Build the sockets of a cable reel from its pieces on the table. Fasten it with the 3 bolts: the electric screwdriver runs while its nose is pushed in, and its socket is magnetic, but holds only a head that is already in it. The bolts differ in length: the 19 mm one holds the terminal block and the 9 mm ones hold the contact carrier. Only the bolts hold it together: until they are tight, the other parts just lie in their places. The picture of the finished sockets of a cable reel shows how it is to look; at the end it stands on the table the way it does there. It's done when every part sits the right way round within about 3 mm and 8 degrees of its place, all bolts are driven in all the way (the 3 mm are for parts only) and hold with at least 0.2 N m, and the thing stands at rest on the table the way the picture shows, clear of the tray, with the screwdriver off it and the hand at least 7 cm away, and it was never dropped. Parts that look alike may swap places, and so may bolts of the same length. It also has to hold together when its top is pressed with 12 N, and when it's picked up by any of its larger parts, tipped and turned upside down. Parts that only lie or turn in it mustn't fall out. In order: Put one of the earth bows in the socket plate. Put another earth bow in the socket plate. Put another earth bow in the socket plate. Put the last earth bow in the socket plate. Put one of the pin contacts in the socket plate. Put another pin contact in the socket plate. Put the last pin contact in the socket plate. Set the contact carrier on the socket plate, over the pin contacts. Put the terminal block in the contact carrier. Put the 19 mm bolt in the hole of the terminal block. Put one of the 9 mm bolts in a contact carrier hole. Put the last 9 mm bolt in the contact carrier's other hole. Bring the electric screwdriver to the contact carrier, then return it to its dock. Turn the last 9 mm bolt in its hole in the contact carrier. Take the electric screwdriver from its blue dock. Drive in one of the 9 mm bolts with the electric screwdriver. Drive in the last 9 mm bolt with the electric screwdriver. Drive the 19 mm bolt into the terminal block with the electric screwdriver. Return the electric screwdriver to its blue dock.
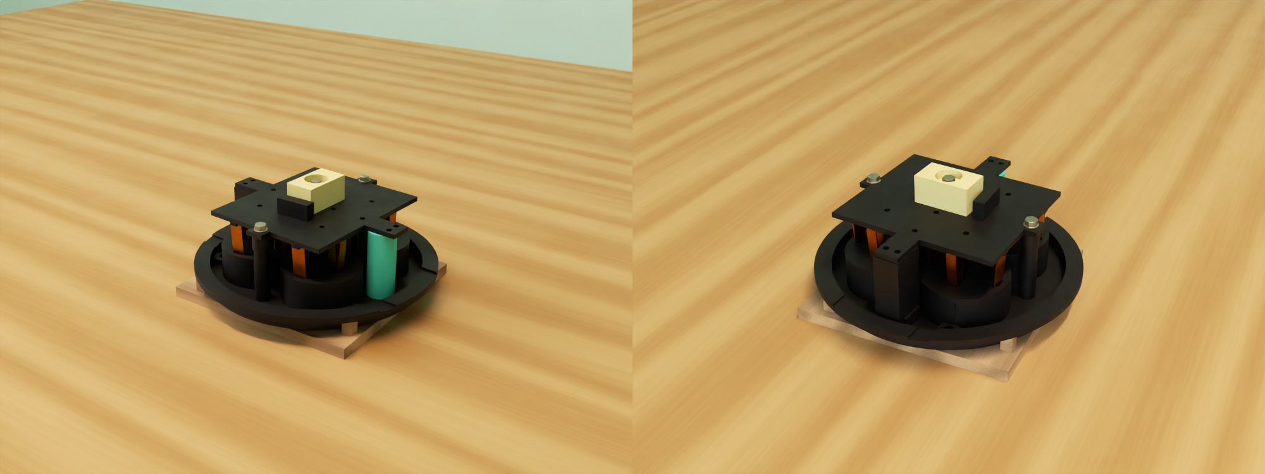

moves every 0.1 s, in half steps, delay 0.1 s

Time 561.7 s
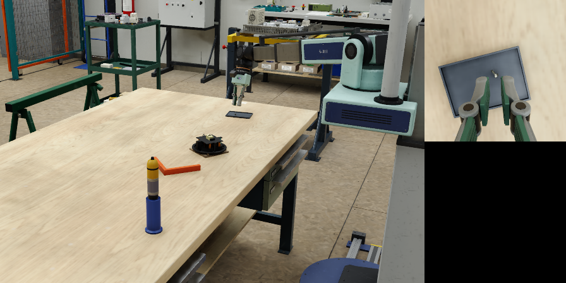C520 R532672844487595473408499539012e552613839

R493488499529440492500
R493488499529440495500
R493488499528442497500
R493488499527446498500
R493490499523454500500
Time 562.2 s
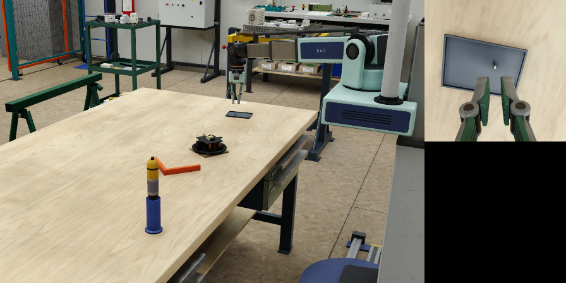C520 R530669844499600491400499496012e545609829

R496492499517464501500
R497496500512476501500
hold
hold
hold
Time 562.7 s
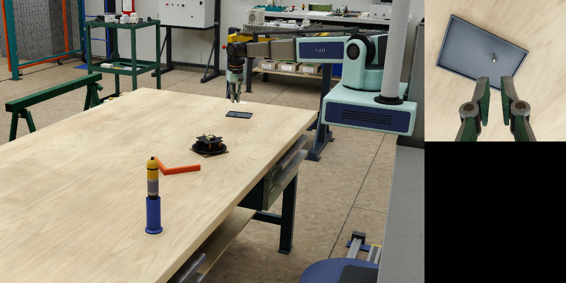C520 R530668844500600500402499478012e544607824

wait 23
R500502500
R500516500500498500500
R500544503499496502500
R500572503499494502500
R503582502499492502500
R502564501
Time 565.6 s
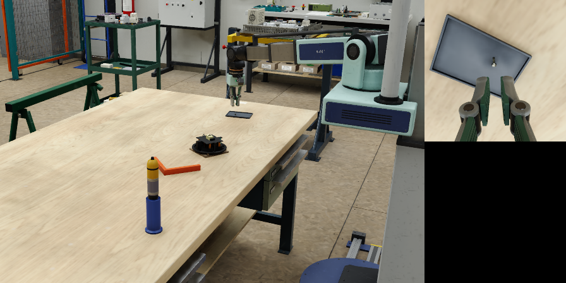C520 R530676844499600499403499476012e545616825

R503536500499496502500
hold
hold
hold
hold
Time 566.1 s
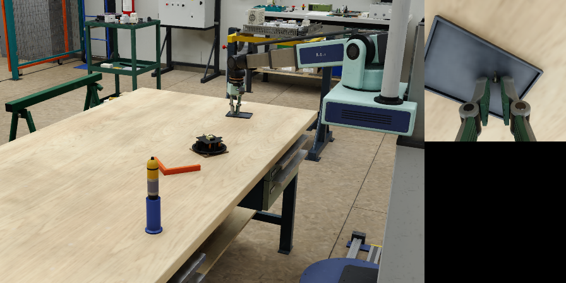C520 R530683844498600498404498474012e545620825

hold
hold
hold
hold
R500500500500500500488
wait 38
R500490500
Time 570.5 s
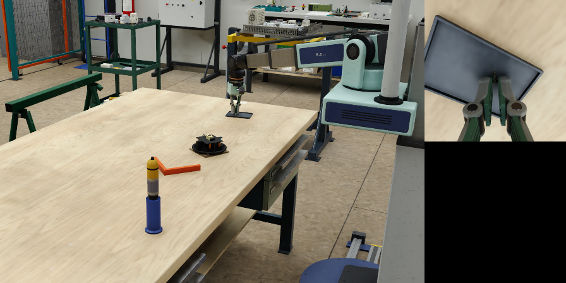C520 R530683844498600498404498474006e545620825

R500478500
R497458485504502501500
R493442464512504501500
R487430439518506504500
R485424422523508506500
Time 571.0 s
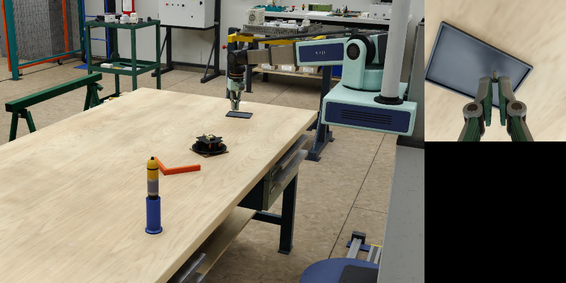C520 R529674839497600504403498475006e545612818

R484426414526510505500
R483430408526510505500
R482438404528510504500
R478446401529510505500
R478452399529512505500
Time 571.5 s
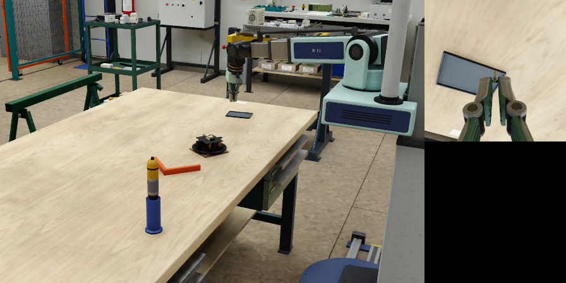C520 R525659820495597524402499482006e546601789

R478460396530512504500
R479468394530512504500
R480476393530510504500
R480480393530510504500
R481486391532510502500
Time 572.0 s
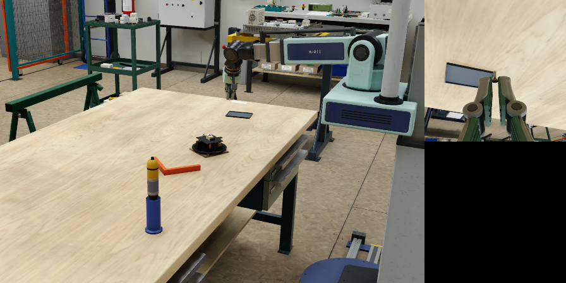C520 R521652797495589545400500491006e544598758

R479490391532512502500
R480494390533512500500
R480496390533512500500
R480498390533512500500
R480500390531512499500
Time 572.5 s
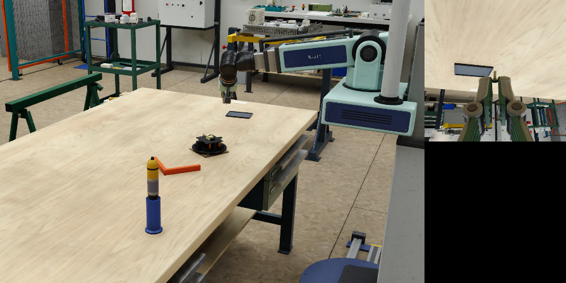C520 R516651774500575566400500499006e540603729

R480504390531512499500
R480506390531512496500
R480510390531512496500
R478512389531512496500
R478516389531512496500
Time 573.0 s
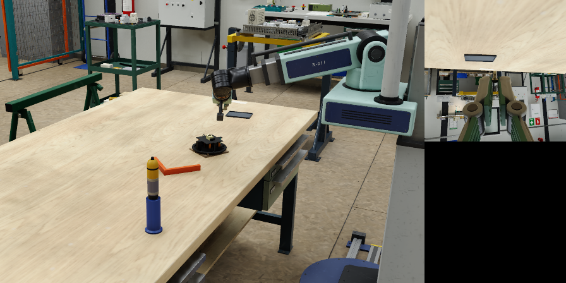C520 R512652750507558581400501508006e532613703

R477518390532512495500
R479524391531512494500
R479532394531512494500
R479538394531512494500
R480542400528512494500
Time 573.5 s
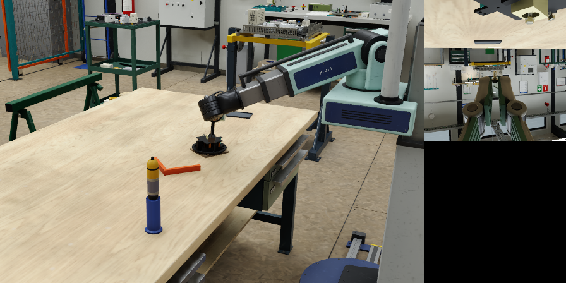C520 R508657727516537592401502516006e521628679

R482542407525510494500
R487540429519508495500
R492534455
R496524479
R498512493501502498500
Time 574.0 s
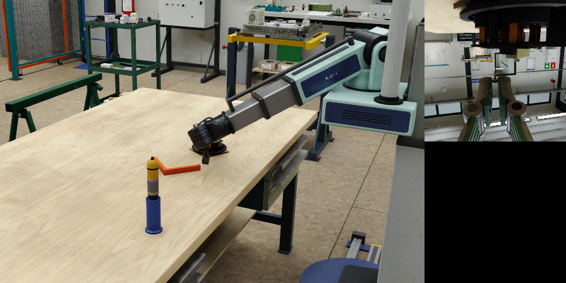C520 R505665713521524595402502521006e514641665

hold
hold
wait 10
R500502500
R502508501
R502522501497498500500
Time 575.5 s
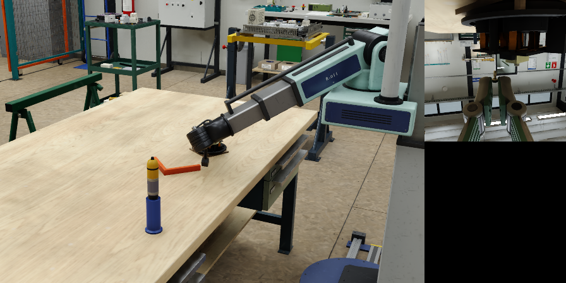C520 R505666713522523595402502522006e514642665

R502526501496498502500
R500520500
R500510500
hold
hold
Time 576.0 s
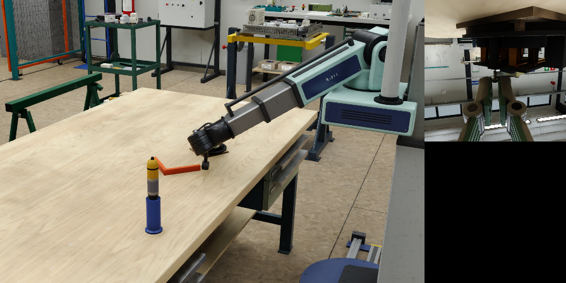C520 R505670713521525595402502521006e514644665

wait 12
R500500500501500498500
R500500500502502497500
R498500499502504494500
hold
hold
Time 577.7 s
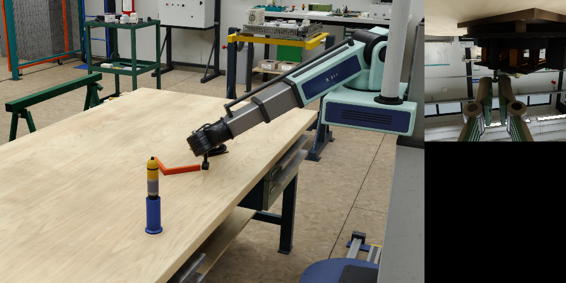C520 R505670713523524594403504522006e513645665

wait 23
R500502500
R500508500
R500512500
R500510500
R500506500
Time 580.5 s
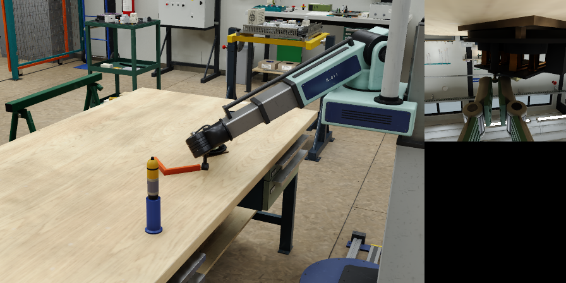C520 R505671713523523594403504523006e513647665

hold
hold
hold
hold
hold
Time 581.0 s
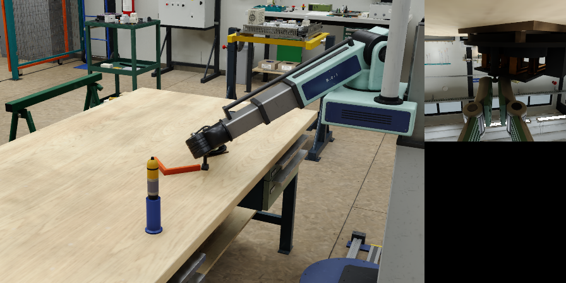C520 R505671713523524594403504523006e513647665

hold
R500500500500500500514
R500500500500500500506
hold
hold
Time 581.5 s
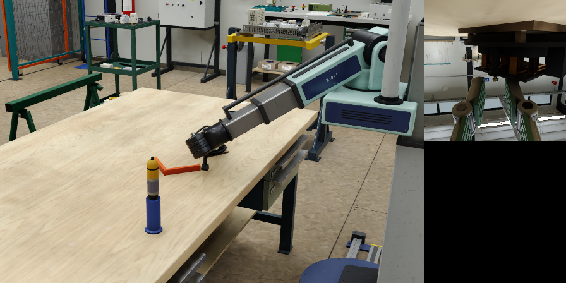C520 R505671713523524594403504523012e513647665

hold
hold
hold
hold
hold
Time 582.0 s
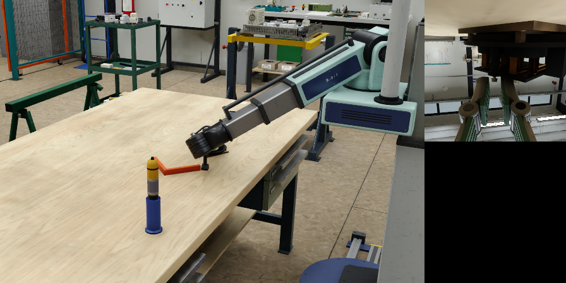C520 R505671713523524594403504523012e513647665

hold
hold
hold
hold
hold
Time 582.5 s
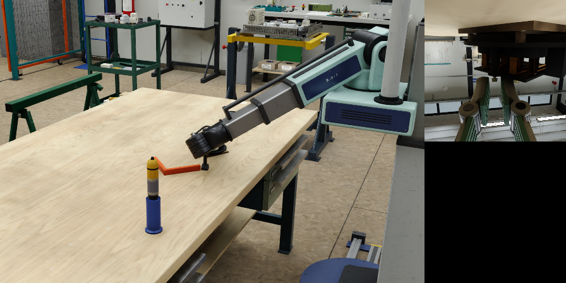C520 R505671713523524594403504523012e513647665

hold
hold
hold
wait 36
R500498500
R500486500
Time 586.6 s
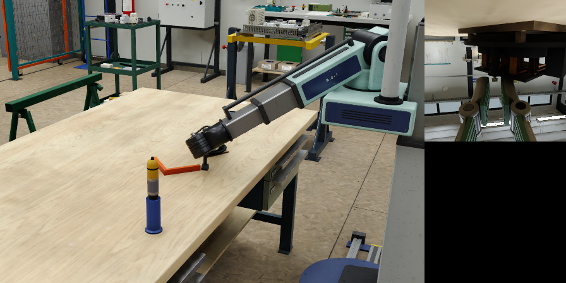C520 R505671713523524594403504523012e513647665

R495472496
R482458481494500501500
R464448462488500503500
R445448441481502505500
R430452427477502507500
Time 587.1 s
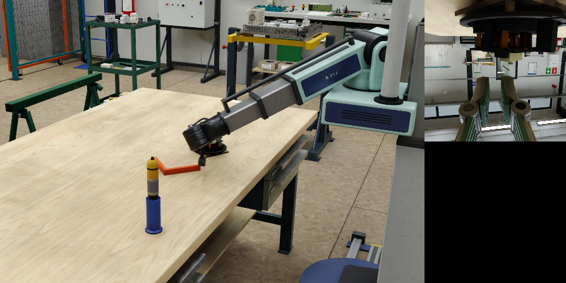C520 R500663708523530593403504523012e509637661

R423460416474502507500
R421466412471500508540
R426466406470500509540
R432466403470502509540
R439466396470502509534
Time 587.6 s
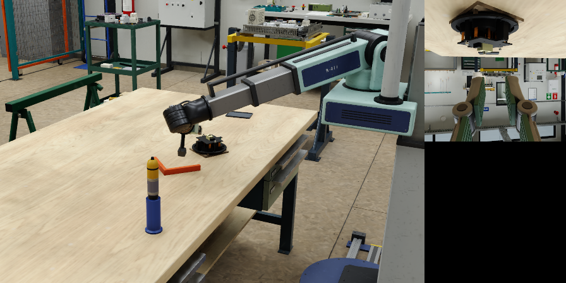C520 R484655689521550584403503523052e494621649

R445468393470502509500
R450466389470500509500
R453464389468500508500
R455464386468500508500
R458464385468502508500
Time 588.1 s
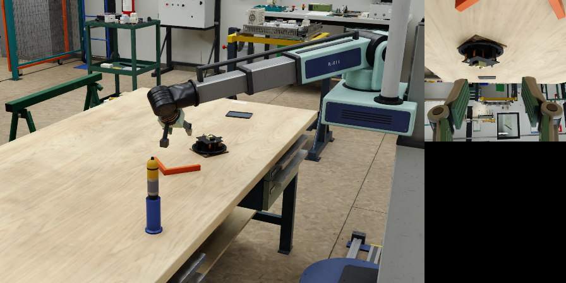C520 R473647665518569570403502523056e485605635

R460464382468502508500
R465464380468502508500
R467464380470502509500
R469464378469502511500
R471464378467502510500
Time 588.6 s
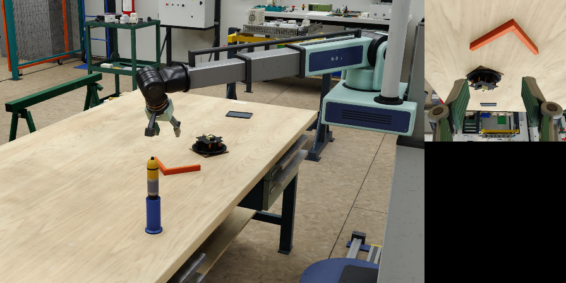C520 R465640639514584553403501524056e479591620

R471462378467500510500
R475464376468500508500
R478464376470500509500
R485466374470500509500
R491466373468500508500
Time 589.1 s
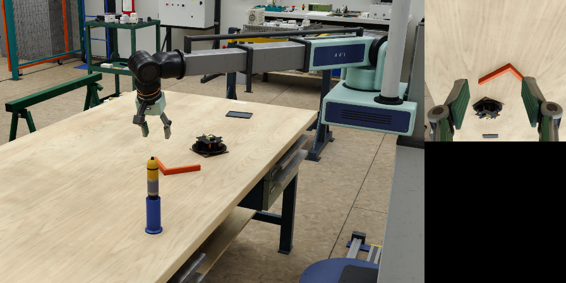C520 R460632613508594532403500524056e477579607

R498466374468502508500
R504466373471502508500
R509466372471502508500
R514468373471500508500
R513476380474500507500
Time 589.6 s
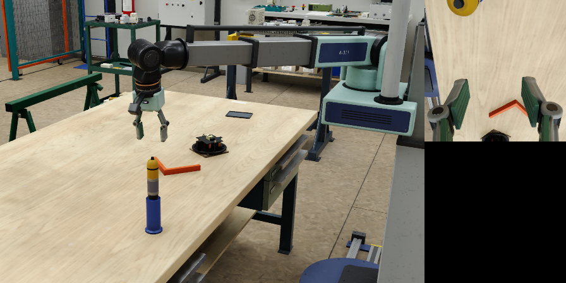C520 R461625585502599511403500525056e479570593

R513484396477500507500
R509498428483500505500
R505510461
R501514486
hold
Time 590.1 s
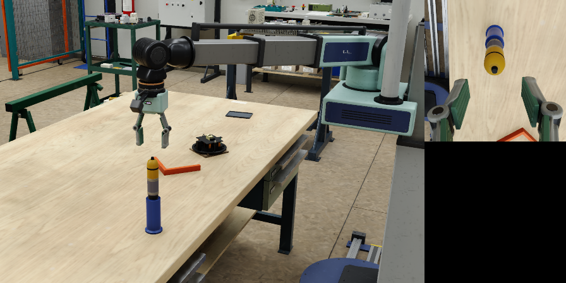C520 R462624571499600500403499524056e482569585

hold
hold
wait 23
R500510500
R498538499506500499500
R498576499512500497500
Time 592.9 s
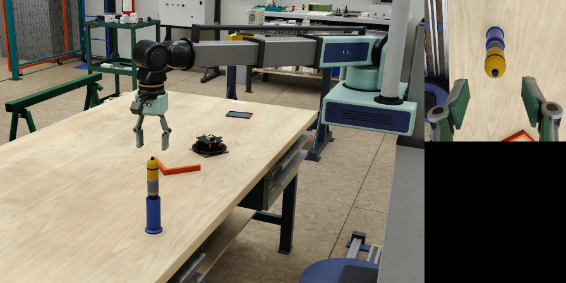C520 R462625571499600500403499524056e482571585

R498606499519500495500
R500616500522500495500
R502600501519500495500
R502566501512500497500
hold
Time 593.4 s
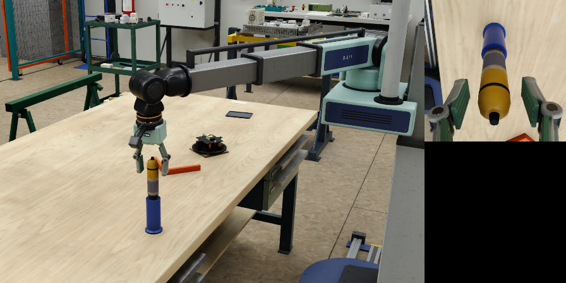C520 R462646571503599513403499524056e480590578

hold
R501502498
hold
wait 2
R500500500500500500460
R500500500500500500460
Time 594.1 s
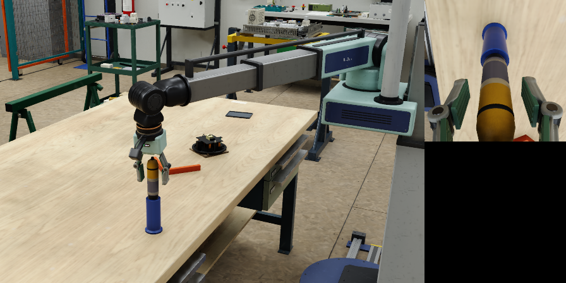C520 R462648571503599515403499524056e480591577

R500500500500500500460
R500500500500500500460
R500500500500500500469
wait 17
R500492500
R500478500
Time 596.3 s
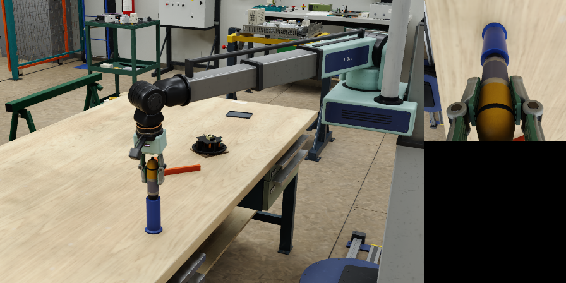C520 R462648571503599515403499524030e480591577

R500448500
R500418500
R500394500
R500384500
R500398500
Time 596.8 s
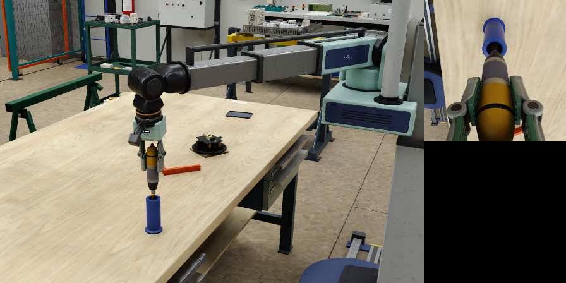C520 R462634571503599514403499524030e480576578

R500422500
R500452500
hold
R500490500
hold
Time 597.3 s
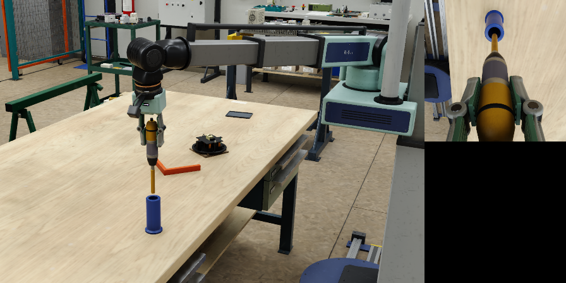C520 R462621571503599515403499524030e480567577

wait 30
R502498501
R504498511
R509498525
R516498551
R523498574
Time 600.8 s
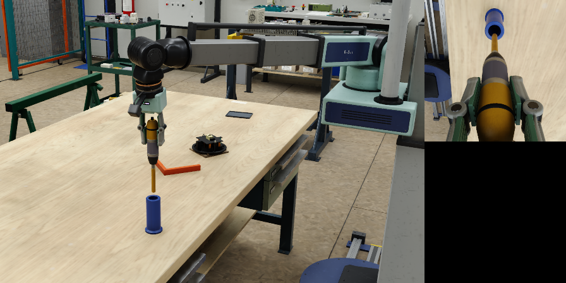C520 R463621573503599515403499524030e481567581

R530498598
R532498612
R534500618
R534500621
R536500623
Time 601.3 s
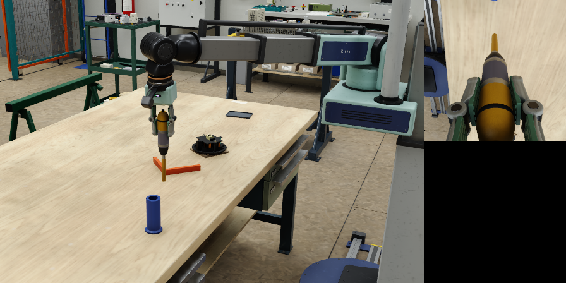C520 R469621594503599514403499524030e489567602

R537500621
R535500620
R535502617
R535502617
R535502620
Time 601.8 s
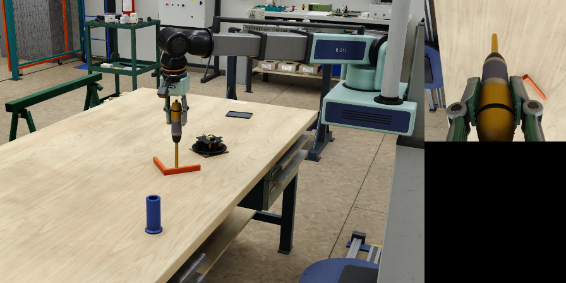C520 R477622620503599514403499524030e498568626

R535500620
R535500620
R537498618
R537498618
R537498618
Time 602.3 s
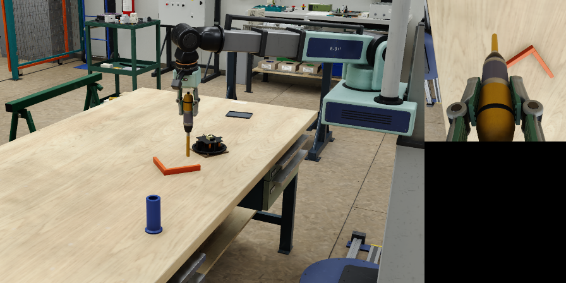C520 R485622645503599514403499524030e507569649

R535498620
R535498620
R535500620
R535500620
R537498618
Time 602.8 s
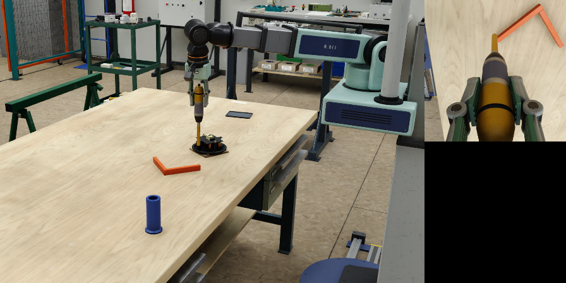C520 R492622671503599514403499524030e515569671

R537498618
R537500618
R535502620
R535502620
R535502614
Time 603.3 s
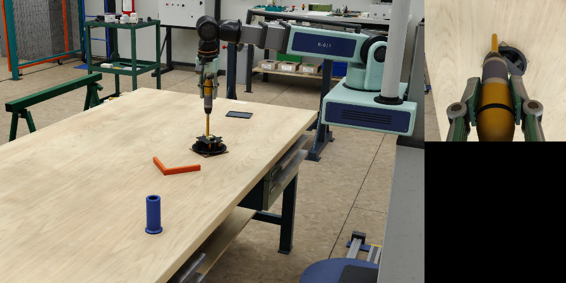C520 R500623697503599514403499524030e523570693

R532504602
R523510574
R514514544
R505512519
R502506507
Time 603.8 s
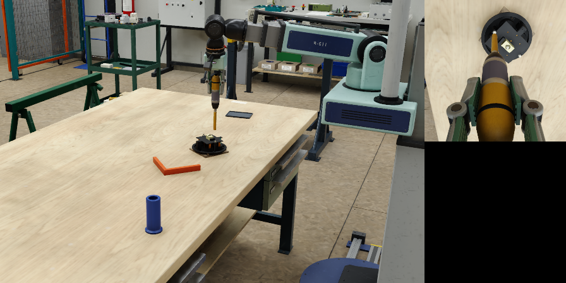C520 R505625714503599514403499524030e528572705

hold
hold
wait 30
R500504500
R502520501
R500540503502500501500
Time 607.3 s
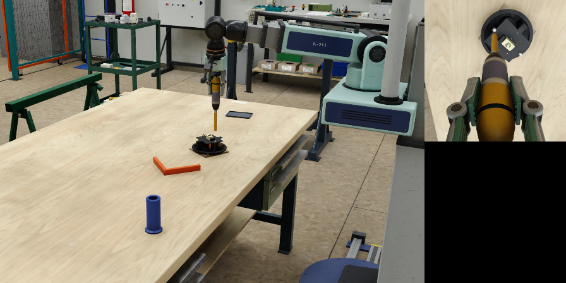C520 R505626714503599515403499524030e528573705

R502554504
R503552505
R503534502
hold
hold
